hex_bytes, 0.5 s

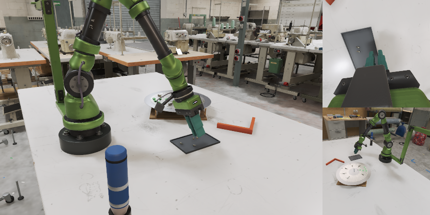R 124 344 690, 40 91 -11, 44 -29 -85, 13. Camera 401, 0 35 94, 100 -1 0

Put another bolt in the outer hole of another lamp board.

7F784D852736B25852DC3
